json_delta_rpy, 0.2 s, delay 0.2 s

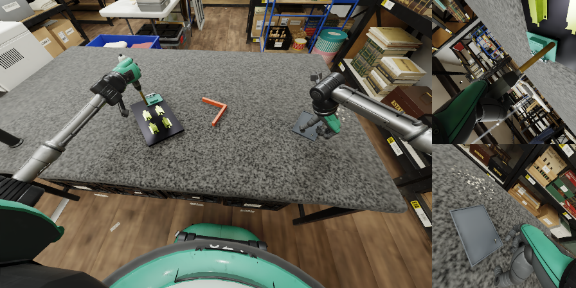R 530 -318 43, 0 18 -98, 1 -98 -18, 39, tips 15 10 115, 15 84 117, 6 43 74, -10 41 66, -21 39 60. L 684 445 183, 70 71 -8, -70 70 11, 0, tips 34 -64 103, 20 -40 66, 6 -39 66, -10 -35 61, -22 -33 58. Base. Camera 135 7 509, 55 7 -83, 10 -99 -2

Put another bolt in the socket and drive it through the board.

{"left": {"position": {"x": -1.5, "y": -1.1, "z": 3.5}, "little": {"little_x": -1.0, "little_y": -0.1, "little_z": 0.8}}}
